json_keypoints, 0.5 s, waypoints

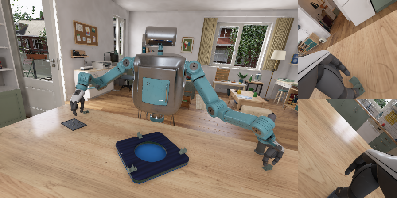R 480 -379 122, 0 1 -100, 100 8 0, 21, tips 15 21 124, 15 72 125, 6 43 74. L 403 661 33, 1 0 -100, 52 -85 0, 22, tips 15 -21 124, 15 -72 126, 6 -43 74. Base. Camera 1134 258 497, -91 -28 -30, -31 95 7
{"right": {"points": [479.9, -379.7, 242.3, 459.5, -380.5, 122.2, 500.8, -377.2, 122.3], "thumb": [15.0, 21.2, 124.1], "index": [15.3, 71.9, 124.7], "middle": [6.0, 43.4, 73.9]}, "left": {"points": [402.4, 660.9, 152.7, 414.0, 643.0, 32.8, 392.1, 678.6, 32.7], "thumb": [15.1, -21.0, 124.3], "index": [15.3, -72.1, 125.8], "middle": [6.1, -43.4, 74.4]}, "base": [0.0, 0.0, 0.000]}

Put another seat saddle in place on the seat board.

{"right": {"thumb": [15.2, 21.2, 124.1], "index": [15.2, 71.1, 124.7], "middle": [5.9, 43.8, 73.6]}, "left": {"points": [402.4, 660.2, 139.4, 413.8, 642.7, 19.5, 392.3, 677.6, 19.4], "thumb": [15.2, -22.0, 124.3], "index": [15.3, -70.7, 125.8], "middle": [6.5, -43.3, 74.5]}, "base": [0.0, 0.3, 0.000]}
